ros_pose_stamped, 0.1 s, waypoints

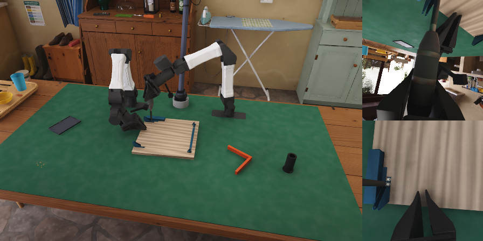R 313 -139 28, -14 48 -87, 96 27 -1, 12. L 247 -142 173, 41 -76 -50, 88 47 0, 35. Camera 1441 267 916, -80 -15 -58, -18 98 0
right_pose: {position: {x: 0.3132, y: -0.1394, z: 0.0285}, orientation: {x: -0.586, y: -0.768, z: -0.154, w: 0.208}}
right_gripper: {position: 0.0124}
left_pose: {position: {x: 0.2471, y: -0.1424, z: 0.1731}, orientation: {x: 0.446, y: 0.742, z: -0.255, w: 0.430}}
left_gripper: {position: 0.0348}

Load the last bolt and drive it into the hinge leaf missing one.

right_pose: {position: {x: 0.3134, y: -0.1392, z: 0.0296}, orientation: {x: -0.586, y: -0.768, z: -0.154, w: 0.208}}
left_pose: {position: {x: 0.2475, y: -0.1421, z: 0.1778}, orientation: {x: 0.449, y: 0.739, z: -0.259, w: 0.431}}
left_gripper: {position: 0.0252}
